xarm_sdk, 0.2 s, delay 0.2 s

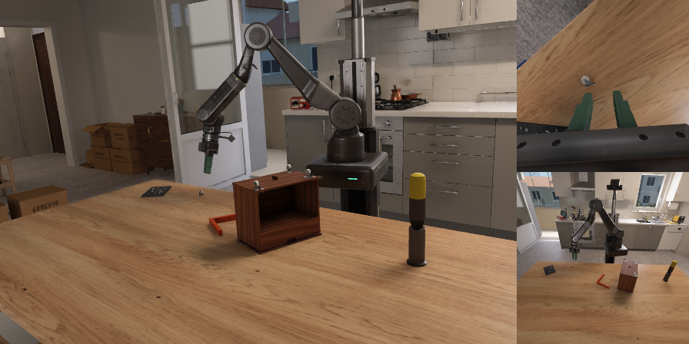R 226 -539 110, 23 -9 -97, 69 72 9, 28. Base. Camera 1688 466 503, -86 -45 -23, -45 89 -7
arm.set_servo_cartesian([226.4, -539.0, 110.1, 174.7, 13.2, 135.1])
arm.set_gripper_position(215)
base.move(0.0, 0.0, 0.0)

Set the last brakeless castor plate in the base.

arm.set_servo_cartesian([217.2, -571.5, 55.6, 179.6, 15.8, 144.3])
